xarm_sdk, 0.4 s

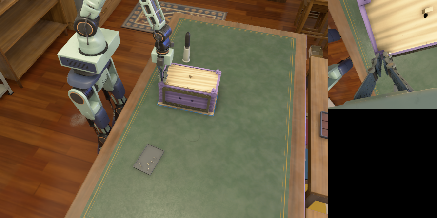R 395 17 948, 0 0 -100, 100 5 0, 7. Base. Camera 738 -1001 2000, -20 60 -77, 95 31 -1
arm.set_servo_cartesian([395.0, 16.9, 947.8, 179.9, 0.2, 92.7])
arm.set_gripper_position(42)
base.move(0.0, 0.0, 0.0)

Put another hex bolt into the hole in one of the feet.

arm.set_servo_cartesian([395.0, 16.9, 946.8, 180.0, 0.1, 92.7])
arm.set_gripper_position(105)
base.move(-0.1, 0.2, 0.0)
